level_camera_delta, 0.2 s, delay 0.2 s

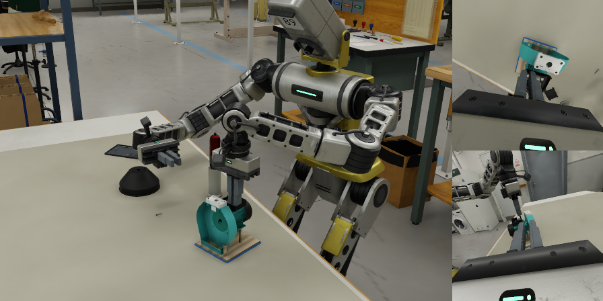R -137 552 1264, 54 -3 -84, -84 0 -54, 10. L 25 580 1104, 0 100 -1, -76 0 65, 6. Base. Camera 724, 0 38 93, 100 -1 0

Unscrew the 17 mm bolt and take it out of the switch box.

R500499500 L500499501501437500499 B500500500
